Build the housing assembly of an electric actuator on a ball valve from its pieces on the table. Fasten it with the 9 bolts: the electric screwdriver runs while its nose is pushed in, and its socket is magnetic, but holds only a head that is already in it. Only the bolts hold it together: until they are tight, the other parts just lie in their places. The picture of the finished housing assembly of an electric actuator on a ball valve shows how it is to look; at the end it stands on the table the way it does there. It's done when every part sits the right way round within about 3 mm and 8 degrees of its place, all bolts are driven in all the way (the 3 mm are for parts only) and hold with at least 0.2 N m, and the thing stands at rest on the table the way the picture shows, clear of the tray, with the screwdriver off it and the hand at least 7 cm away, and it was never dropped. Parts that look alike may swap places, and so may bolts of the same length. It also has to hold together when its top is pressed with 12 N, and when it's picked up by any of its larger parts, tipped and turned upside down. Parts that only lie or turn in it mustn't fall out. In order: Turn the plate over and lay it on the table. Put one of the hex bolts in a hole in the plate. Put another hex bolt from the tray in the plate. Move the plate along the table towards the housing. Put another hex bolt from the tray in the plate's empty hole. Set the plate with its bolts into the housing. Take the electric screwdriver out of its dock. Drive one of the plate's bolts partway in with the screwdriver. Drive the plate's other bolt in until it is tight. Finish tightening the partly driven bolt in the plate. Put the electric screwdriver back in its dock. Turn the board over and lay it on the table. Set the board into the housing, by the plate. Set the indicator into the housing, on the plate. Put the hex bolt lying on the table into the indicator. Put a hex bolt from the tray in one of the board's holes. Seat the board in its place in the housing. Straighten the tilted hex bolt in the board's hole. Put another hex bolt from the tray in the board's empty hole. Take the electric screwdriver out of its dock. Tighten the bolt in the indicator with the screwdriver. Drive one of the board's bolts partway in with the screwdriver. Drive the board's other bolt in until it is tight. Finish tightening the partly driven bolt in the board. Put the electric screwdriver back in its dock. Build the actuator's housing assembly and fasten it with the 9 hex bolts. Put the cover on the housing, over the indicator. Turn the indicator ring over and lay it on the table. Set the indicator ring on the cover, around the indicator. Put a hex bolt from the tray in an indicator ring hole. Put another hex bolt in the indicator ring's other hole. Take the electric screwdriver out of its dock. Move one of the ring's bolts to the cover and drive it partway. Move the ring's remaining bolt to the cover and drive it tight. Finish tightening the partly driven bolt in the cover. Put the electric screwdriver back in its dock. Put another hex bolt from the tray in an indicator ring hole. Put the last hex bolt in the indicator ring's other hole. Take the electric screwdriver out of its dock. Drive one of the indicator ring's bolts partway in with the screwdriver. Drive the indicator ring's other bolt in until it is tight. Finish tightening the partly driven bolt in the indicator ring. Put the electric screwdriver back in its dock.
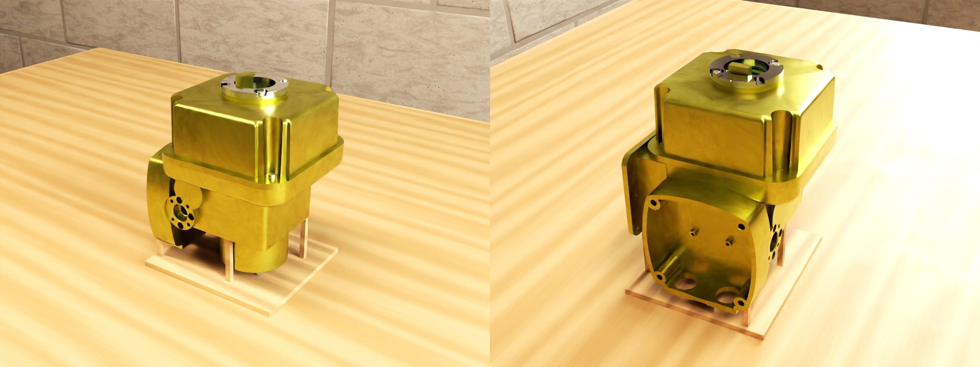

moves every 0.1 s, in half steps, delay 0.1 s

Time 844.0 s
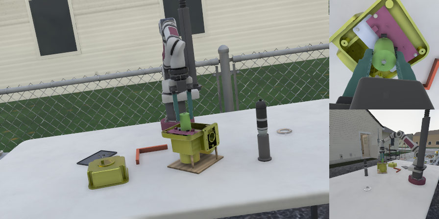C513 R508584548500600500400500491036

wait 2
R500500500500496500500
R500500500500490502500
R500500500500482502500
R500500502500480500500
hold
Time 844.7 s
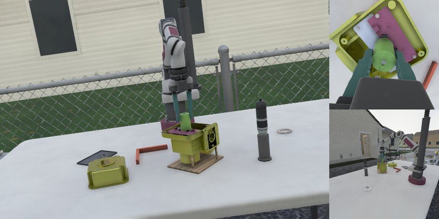C513 R508584548499600500402500483036

hold
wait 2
R498500500500496500500
R500500500500490500500
R500500502500482502500
R499500502500482502500
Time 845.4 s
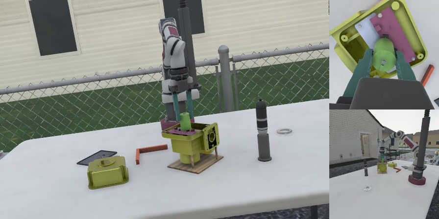C513 R508584548500600500403500476036

R498500500502488500500
hold
hold
hold
R500500500500496500500
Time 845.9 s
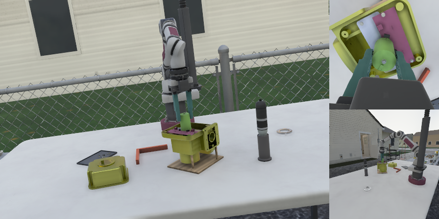C513 R508584549500600501405500470035

R500500500500490500500
R500500500500484500500
R499500502500482500500
R499500502500488500500
hold
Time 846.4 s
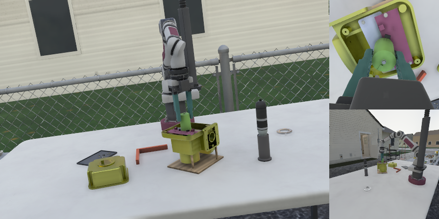C513 R508584549500600500408500460036

hold
hold
R500500500500496500500
R500500500500490500500
R500500500500484500500
R500500500500482500500
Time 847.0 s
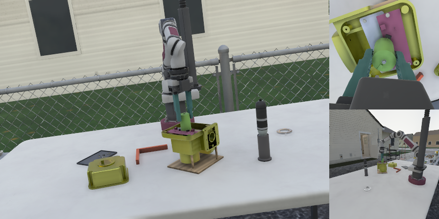C513 R508584549499600500410500456036

hold
R498500500500494500500
hold
hold
hold
R500500500500490502500
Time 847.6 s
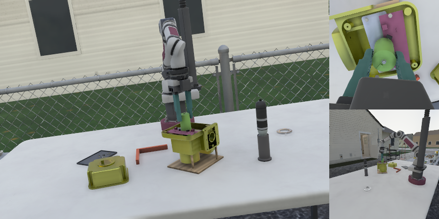C513 R508584549500600500413500451035

R500500500500482502500
R500500500500480500500
hold
hold
hold
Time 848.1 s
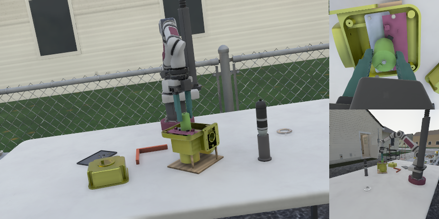C513 R508584549500600500418500442036

hold
R500500500500496500500
R500500500500488500500
R500500500500482500500
R500500500500482500500
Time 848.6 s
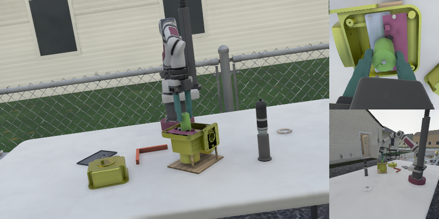C513 R508584549500600500421500438036

R500500500500486500500
hold
hold
hold
hold
R500500500500490500500
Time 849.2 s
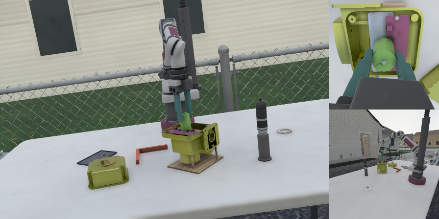C513 R508584549500600500425500433036

R500500500500482502500
R500500500500482502500
R500500500500488500500
hold
hold
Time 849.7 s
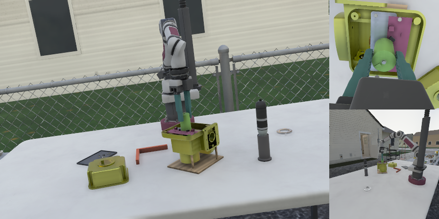C513 R508584549499600500432500426036

hold
R500500500500496500500
R500500500500490500500
R500500502500482500500
R500500500500480500500
hold
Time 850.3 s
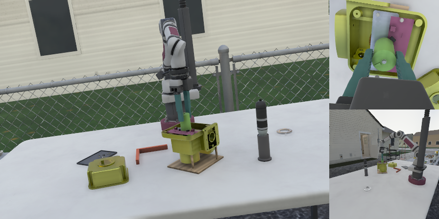C513 R508584549499600500438500421036

R500500500500494500500
hold
hold
hold
R500500500500490500500
R500500500500482500500
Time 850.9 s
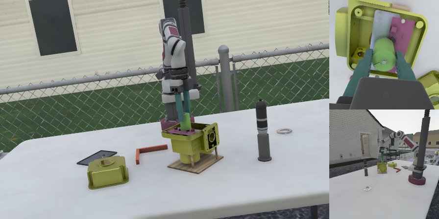C513 R508584549499600500441500419035

R500500500500480500500
hold
hold
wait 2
R500500500500496500500
R500500500500490500500
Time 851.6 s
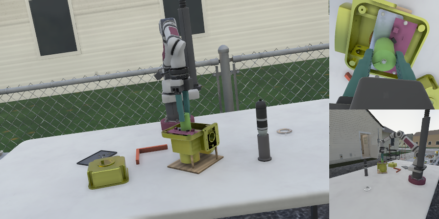C513 R508584549499600500449500414035

R500500500500482500500
R502500500500480500500
hold
R500500500500494500500
hold
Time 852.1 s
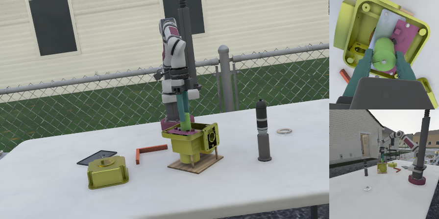C513 R508584549499600500458500409036

hold
hold
R500500500500490500500
R500500500500482500500
R500500500500482500500
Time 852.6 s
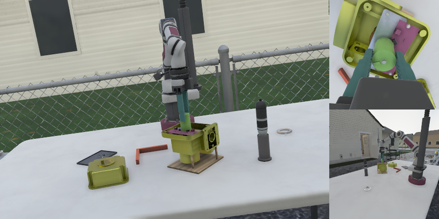C513 R508584549499600500462500407036

R500500500500488500500
hold
hold
hold
R502500500500496500500
R500500500500490500500
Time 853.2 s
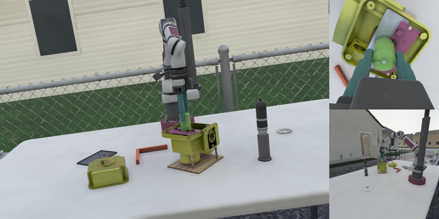C513 R508584549499600500468500405035

R500500500500482500500
R500500500500480500500
hold
hold
hold
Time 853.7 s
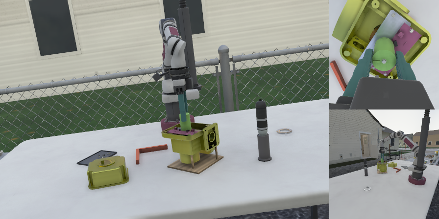C513 R508584549499600500478500402035

hold
R500500500500496500500
R500500500500490500500
R500500500500482500500
R500500500500480500500
hold
R500500500500494500500
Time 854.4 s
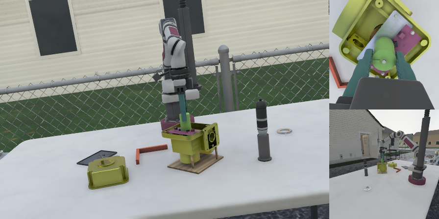C513 R508584549499600500488500401036

hold
hold
R500500500500496500500
R500500500500490500500
R500500500500482500500
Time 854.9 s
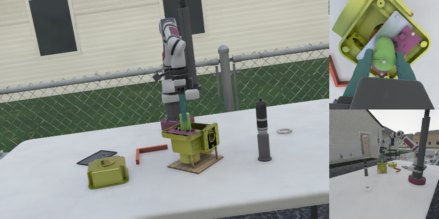C513 R508584549499600500490500401036

R502500500500480498500
hold
R500500500500494500500
hold
hold
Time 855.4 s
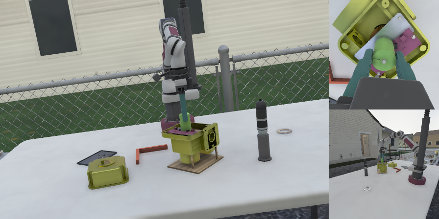C513 R508584549499600500500500400035

hold
R500500500500490500500
R500500500500484500500
R500500500500482500500
R500500500500486500500
hold
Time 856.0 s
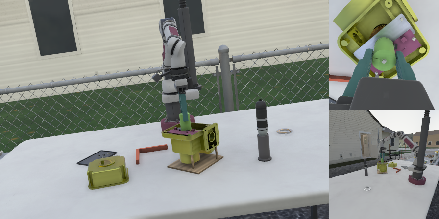C513 R508584549499600500509500400036

hold
hold
R502500500500496500500
R500500500500490500500
R500500500500484500500
R500500500500482500500
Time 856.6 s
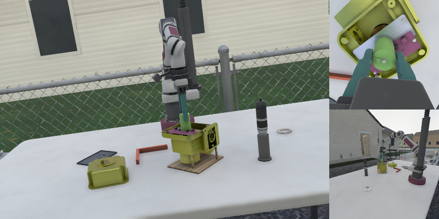C513 R508584549499600500514500401036

R500500500500486500500
hold
hold
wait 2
R502500501500490500500
R500500500500482500500
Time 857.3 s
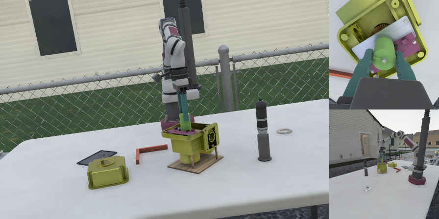C513 R508584549499600500520500402036

R500500500500482500500
R500500500500488500500
hold
hold
hold
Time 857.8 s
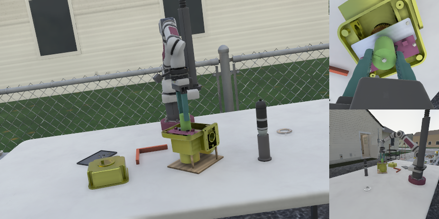C513 R507584549499600499530500405036

R500500500500498500519
hold
hold
hold
hold
hold
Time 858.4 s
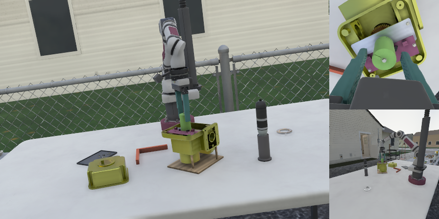C513 R507584549499600499531500405055

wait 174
R500500500500500500486
R502500501501500498500
R504500501
hold
R502500501500500498460
hold
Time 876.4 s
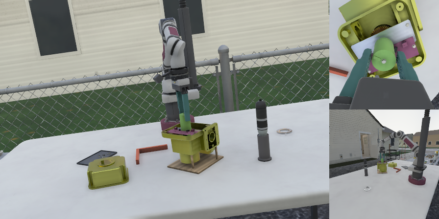C513 R508584549500600500531500405036

hold
hold
hold
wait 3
R500500500500498500500
R500500500500496500500
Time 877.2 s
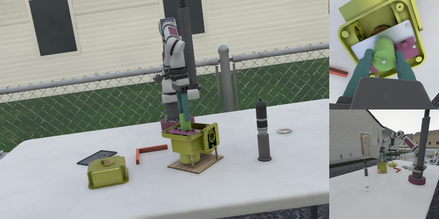C513 R508584549501600500531500405036

R500500500500494500500
R500500500500490500500
R500500500500490500500
R502500500500490500500
R502500500500492500500
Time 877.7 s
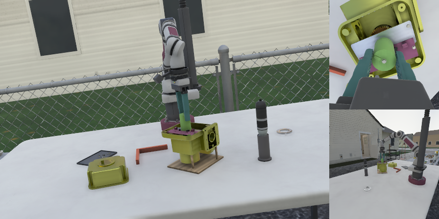C513 R508584549500600500536500407036

R502500500500494500500
R500500500500494500500
hold
hold
hold
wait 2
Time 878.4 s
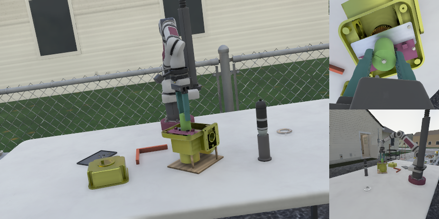C513 R508584549500600500539500408035

hold
R502500500500498500514
R502500500500498500511
hold
hold
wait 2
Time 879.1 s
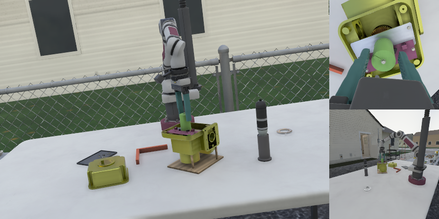C513 R508584549500600500540500408046

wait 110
R500498500
R498492500
R498484500500502500500
R496476499
R489472498500508500500
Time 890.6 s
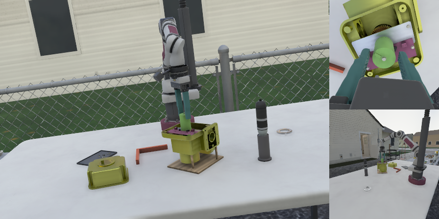C513 R508581549500600500539500408046

R475472498500518498500
R458480496500530498500
R439492494497542497500
R425504495497552497476
R419516495497558497500
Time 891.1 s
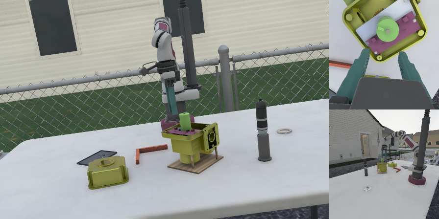C513 R496576548503600498512498401046

R416526491497560497500
R412530492495560497500
R410530493495560497500
R410532493497560495500
R408536493497562495500
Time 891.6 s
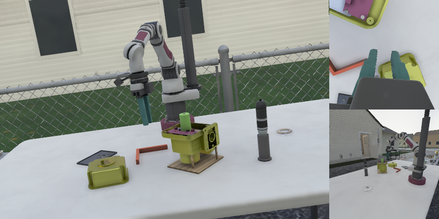C513 R470584546505600493451496413022

R406538494497562497500
R408540493495560497500
R409540491495560495500
R413542488495560495500
R417544487495554497500
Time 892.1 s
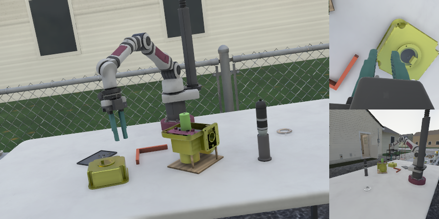C513 R445596543505599487411498455022

R427540489497546497500
R442534491497538497500
R459526493496526499500
R474516496498516500500
R487508497498508500500
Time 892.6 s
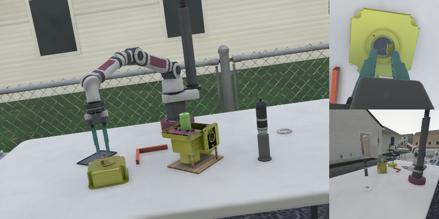C513 R431604541503599484401501485022

hold
R500502498
R500500500500500500500
R500500500
hold
hold
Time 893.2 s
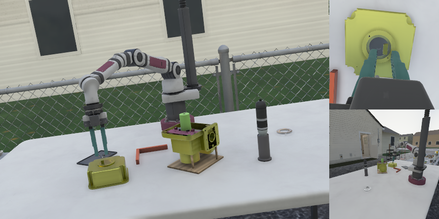C513 R430604541503599483401500486022

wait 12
R499506496
R498516492
R498520492
R499520494
R500518498
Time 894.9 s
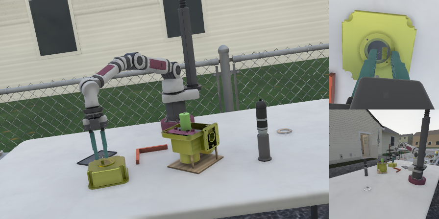C513 R430608540503599483401501486022

R500514500
R500508500
hold
R500500500500500500478
hold
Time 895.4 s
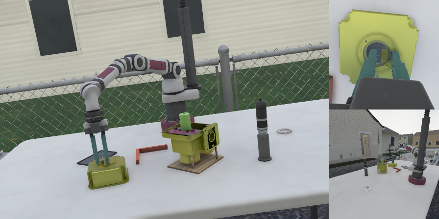C513 R430610540503599483401500486022

hold
hold
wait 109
R500498500
R502494500
R506482501502504500500
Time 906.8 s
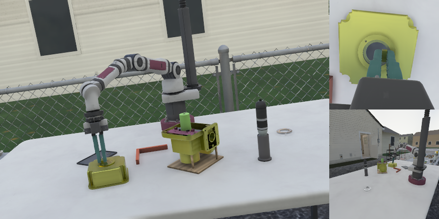C513 R430610540503599483401500486008

R511468502501510498500
R521452503501520496500
R532440505505528495500
R540436505507534494500
R547432505505538495500
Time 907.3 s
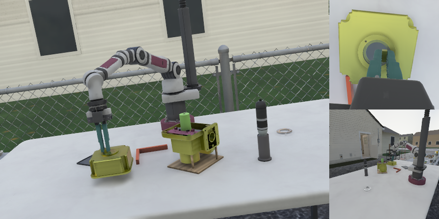C513 R436599540502599486400503504008

R551432506505540495500
R551436506507542494500
R551442506507544494500
R551446508507542494500
R554448510505542497500
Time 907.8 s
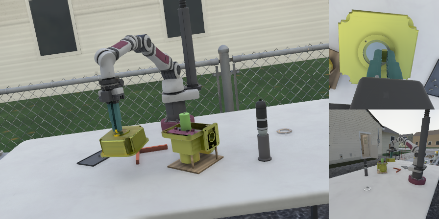C513 R451581543501600492412505547008

R551450508506542499500
R551452508505544497500
R551454506505544497500
R550458504504542499500
R550462504504542501500
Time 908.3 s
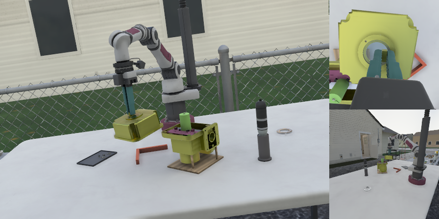C513 R464570545499600498439502579008

R549466507504542501500
R549470507504542501500
R551472506504542501500
R550472504502544501500
R548476505501542504500
